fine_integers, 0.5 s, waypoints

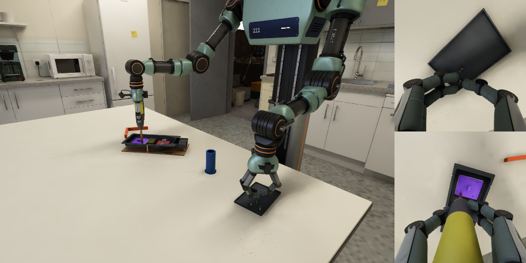R 574 -367 919, -1 -2 -100, -50 -87 2, 28, tips 0 -25 146, 12 20 145, -12 21 146. L 478 251 798, 0 -2 -100, -81 58 -1, 5, tips 0 12 130, 12 -10 131, -12 -11 131. Base. Camera 984 568 1221, -59 -73 -35, -78 63 0
57442,-36686,91897,30169,-8070,-103,2809,0,-2477,14569,1151,2025,14548,-1152,2060,14560,47824,25102,79807,14377,-27895,243,517,0,1188,12951,1152,-1023,13061,-1151,-1054,13067,0,0,0

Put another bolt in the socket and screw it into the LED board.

57387,-36704,91480,30179,-8072,-120,1312,0,-40,13624,1152,121,13846,-1152,401,13959,47833,25092,79801,14362,-27889,230,531,0,1165,12985,1152,-1012,13067,-1152,-1065,13060,-5,5,-3
